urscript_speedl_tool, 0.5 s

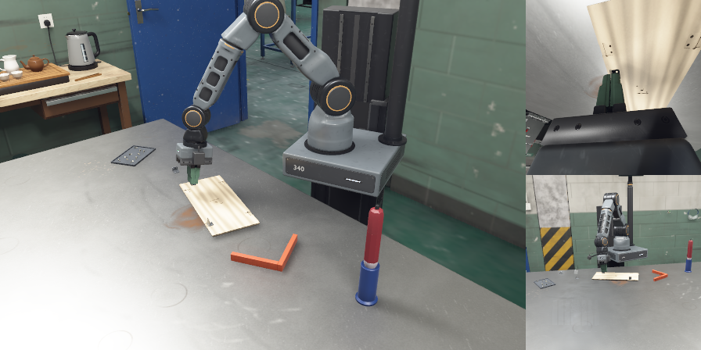R -218 651 1215, -12 98 -17, 89 18 42, 0. Base. Camera 1477, -1 47 88, 100 2 0

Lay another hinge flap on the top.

speedl(in_tool([0.032, -0.014, 0.026, 0.00, 0.00, 0.00]), a=5)
rq_move(255)
set_base([0.000, 0.000, 0.000])
